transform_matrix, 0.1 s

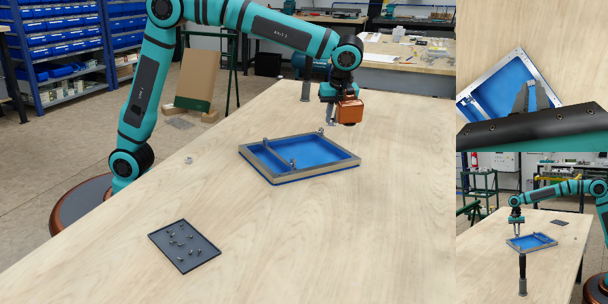R 783 95 114, -8 21 -97, 95 32 -1, 14. Base. Camera 812 -1023 518, -29 85 -44, 94 33 0
matrix: -0.315 0.946 -0.078 0.783 0.922 0.324 0.211 0.095 0.225 -0.005 -0.974 0.114; gripper: 0.014
base: 0.000 0.000 0.000

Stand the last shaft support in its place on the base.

matrix: -0.106 0.994 -0.036 0.798 0.953 0.112 0.282 0.082 0.284 -0.005 -0.959 0.111; gripper: 0.000
